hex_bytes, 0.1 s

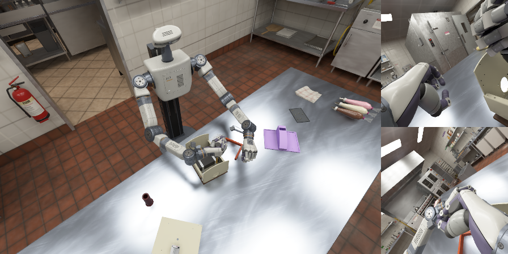R 136 847 643, 59 -3 81, 81 -6 -59, 0, tips 18 31 122, 22 42 123, 5 41 122, -10 39 73, -22 38 72. L 241 948 546, -24 75 -62, -2 64 77, 3, tips 17 -34 107, 18 -60 108, 6 -43 74, -10 -40 66, -21 -39 59. Base. Camera 1075, -5 75 66, 100 7 0

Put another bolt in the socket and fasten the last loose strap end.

7C17F77FE800800800FFF800800800800800800800800800800800800800800800800800800800800800F70800800800800800800800800800800800800800800800800800800
